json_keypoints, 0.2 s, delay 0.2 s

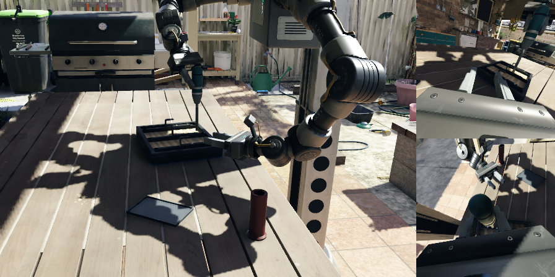R 352 136 256, -40 65 -65, 86 52 -1, 36. L 313 323 131, 81 -58 -2, -58 -81 1, 40. Base. Camera 407 1458 543, -7 -94 -34, -100 7 2
{"right": {"points": [399.4, 57.9, 333.8, 327.6, 121.6, 256.6, 375.7, 150.6, 256.2]}, "left": {"points": [215.0, 393.0, 133.4, 295.0, 298.6, 131.2, 330.1, 347.8, 130.8]}, "base": [0.0, 0.0, 0.000]}

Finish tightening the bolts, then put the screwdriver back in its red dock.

{"right": {"points": [345.7, 41.2, 321.0, 278.0, 107.5, 243.8, 317.6, 131.8, 243.9]}, "left": {"points": [214.7, 392.7, 133.6, 294.7, 298.2, 131.4, 329.9, 347.4, 131.1]}, "base": [0.0, 0.1, 0.000]}
